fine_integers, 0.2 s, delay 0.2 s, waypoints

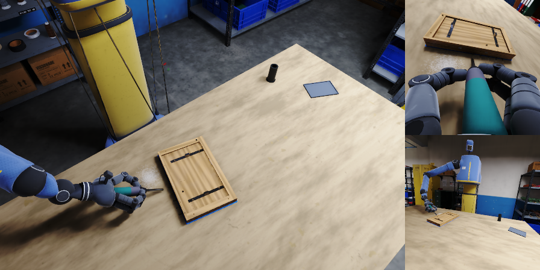R 651 -262 50, 27 80 -54, 96 -23 15, 17, tips 0 -20 157, 15 20 159, -15 19 158. Base. Camera 1115 -348 954, -47 37 -80, 61 79 1
65071,-26226,5033,-18204,-15631,-11255,1739,0,-2038,15688,1517,1958,15926,-1517,1944,15844,0,0,0

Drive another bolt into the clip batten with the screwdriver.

65185,-25381,5272,-18033,-16032,-11463,289,0,-743,14950,1517,894,15462,-1517,750,15168,8,0,-1
